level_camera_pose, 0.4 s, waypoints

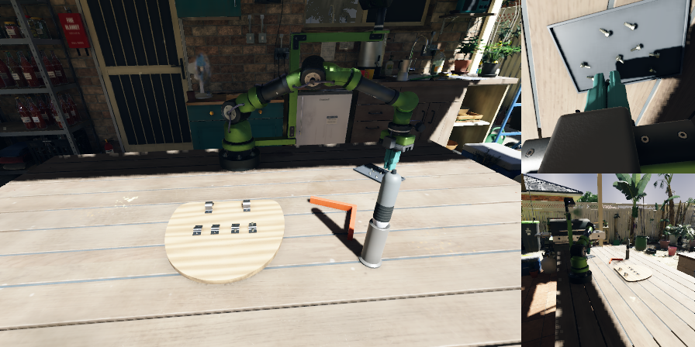R 454 382 768, 1 100 -1, -45 1 89, 6. Camera 422, -1 47 88, 100 2 0
R614595442501600499455501589006

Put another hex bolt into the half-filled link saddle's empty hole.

R599590436501600500463500593005
